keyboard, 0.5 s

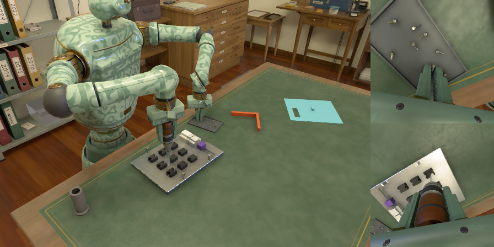R -64 574 758, 1 100 -1, -88 0 -47, 38. L 62 760 1145, 0 100 -1, -99 0 -13, 7. Base. Camera 775, 0 57 82, 100 1 0

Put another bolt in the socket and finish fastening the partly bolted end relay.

R> x10 L> x7
